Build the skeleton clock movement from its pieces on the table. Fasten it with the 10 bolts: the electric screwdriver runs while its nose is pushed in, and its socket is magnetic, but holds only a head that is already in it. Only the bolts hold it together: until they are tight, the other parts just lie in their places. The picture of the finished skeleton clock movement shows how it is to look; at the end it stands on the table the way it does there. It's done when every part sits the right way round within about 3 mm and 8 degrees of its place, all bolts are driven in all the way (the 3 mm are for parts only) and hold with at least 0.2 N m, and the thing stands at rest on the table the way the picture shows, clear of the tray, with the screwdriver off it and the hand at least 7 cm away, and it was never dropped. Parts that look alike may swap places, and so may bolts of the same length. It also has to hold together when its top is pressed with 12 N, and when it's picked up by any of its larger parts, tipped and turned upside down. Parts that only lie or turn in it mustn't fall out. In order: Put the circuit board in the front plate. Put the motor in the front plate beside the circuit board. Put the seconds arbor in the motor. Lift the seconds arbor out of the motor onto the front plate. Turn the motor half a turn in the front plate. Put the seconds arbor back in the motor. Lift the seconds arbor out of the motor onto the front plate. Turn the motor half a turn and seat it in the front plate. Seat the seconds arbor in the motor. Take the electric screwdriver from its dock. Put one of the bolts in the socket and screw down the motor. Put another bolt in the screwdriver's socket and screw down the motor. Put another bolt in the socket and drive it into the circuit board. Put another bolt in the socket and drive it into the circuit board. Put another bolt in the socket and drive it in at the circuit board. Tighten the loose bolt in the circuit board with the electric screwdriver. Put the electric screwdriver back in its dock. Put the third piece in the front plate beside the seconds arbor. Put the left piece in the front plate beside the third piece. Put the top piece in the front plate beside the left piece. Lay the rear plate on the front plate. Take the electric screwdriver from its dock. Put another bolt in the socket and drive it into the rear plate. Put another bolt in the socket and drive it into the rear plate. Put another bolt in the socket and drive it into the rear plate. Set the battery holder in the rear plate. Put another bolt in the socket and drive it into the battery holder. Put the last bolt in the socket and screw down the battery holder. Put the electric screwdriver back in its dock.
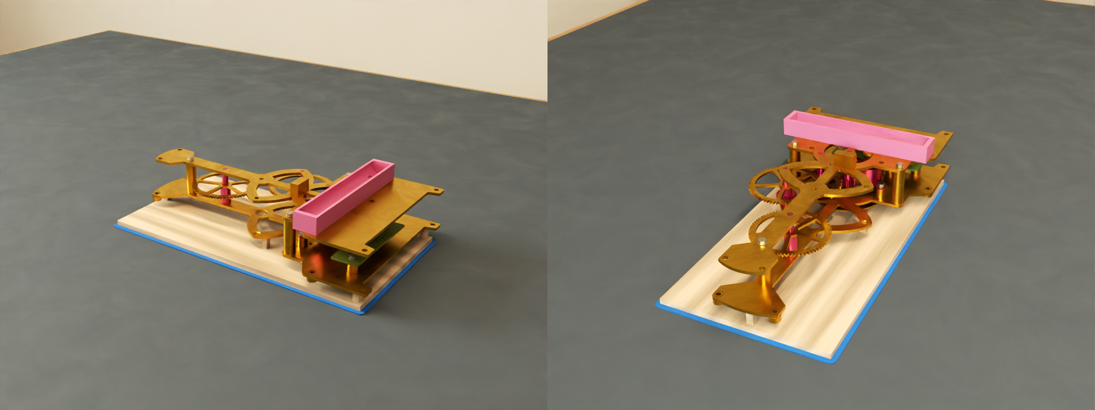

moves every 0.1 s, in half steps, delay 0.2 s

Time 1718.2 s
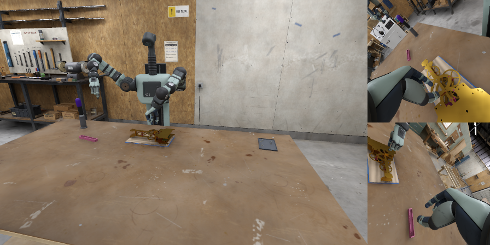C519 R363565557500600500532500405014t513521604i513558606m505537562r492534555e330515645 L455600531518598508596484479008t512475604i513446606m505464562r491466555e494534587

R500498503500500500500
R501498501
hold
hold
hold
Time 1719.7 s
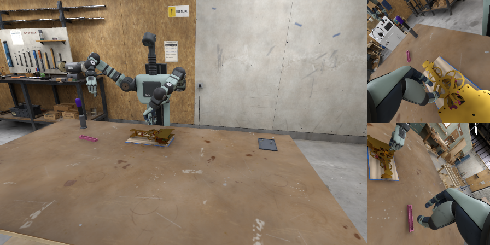C519 R358564561500600501528501404014t513521604i513558606m505537562r492534555e327516651 L449600531518598507595484474008t512475604i513446606m505464562r491466555e489534584

B498490500
B497480502
B496469500
B494459500
B493452500
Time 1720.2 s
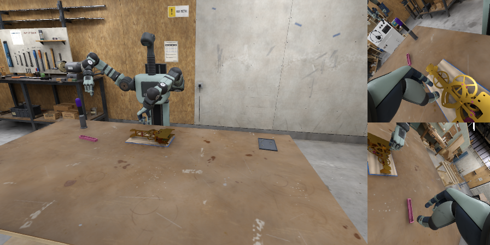C519 R351564564499600501525501403014t513521604i513558606m505537562r492534555e319516654 L441601532518598507595485472008t512475604i513446606m505464562r491466555e480534586

B492446500
B491442500
B491438500
B491437500
B491437500
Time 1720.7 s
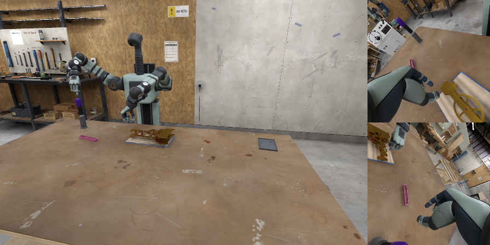C519 R322564571500600500525501403014t513521604i513558606m505537562r492534555e290516662 L412600539518598506595484472008t512475604i513446606m505464562r491466555e451534593

B491440500
B491444499
B492450500
B494456500
B495464500
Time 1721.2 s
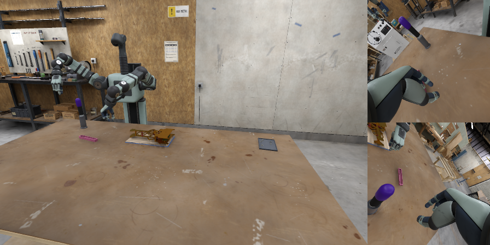C519 R287564580500600500525500403014t513521604i513558606m505537562r492534555e260516669 L377600547519598506595484472008t512475604i513446606m505464562r491466555e420534600

B496474500
B497484500
hold
hold
hold
